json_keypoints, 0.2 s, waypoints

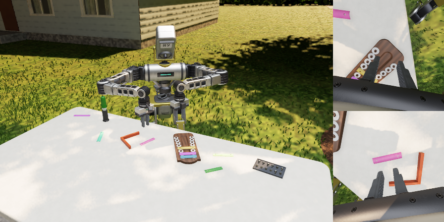R 446 -161 127, 0 0 -100, 59 -81 0, 22. L 410 55 139, 0 1 -100, -48 88 1, 40. Base. Camera 1758 -149 835, -90 8 -43, 10 99 -2
{"right": {"points": [445.6, -160.1, 247.3, 433.5, -143.7, 127.2, 458.2, -177.6, 127.4]}, "left": {"points": [410.4, 53.6, 258.6, 395.4, 81.0, 139.0, 424.3, 28.4, 138.3]}, "base": [0.0, 0.0, 0.000]}

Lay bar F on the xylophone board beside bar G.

{"right": {"points": [467.5, -188.0, 209.3, 455.6, -171.6, 89.1, 480.1, -205.7, 89.4]}, "left": {"points": [404.4, 9.8, 229.6, 388.5, 35.6, 109.7, 419.2, -16.0, 109.6]}, "base": [-0.3, 0.0, 0.000]}
